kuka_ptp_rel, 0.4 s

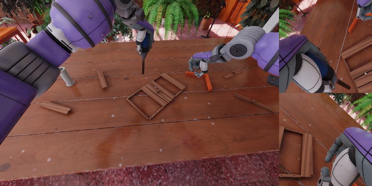R joints 125 68 -102 102 72 -48 29, 572 -302 133, 0 0 -100, 98 21 0, 4, tips 17 33 106, 18 61 108, 6 43 74, -10 40 66. L joints 111 9 -59 70 66 -78 5, 624 -63 235, -1 4 -100, -66 75 3, 28, tips 15 -27 124, 20 -69 125, 4 -69 124, -12 -68 122. Torso joints 366. Base. Head -5 50. Camera 182 -6 481, 64 -5 -77, -8 -100 0

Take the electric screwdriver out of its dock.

R: PTP_REL {A1 -0.65, A2 -0.16, A3 -0.23, A4 -0.29, A5 -0.29, A6 0.58, A7 0.10}
L: PTP_REL {A1 -0.52, A2 9.58, A3 1.62, A4 5.54, A5 -2.18, A6 -2.85, A7 6.95}
L: GRIP(12.6)
SET_torso({t1 4.0})
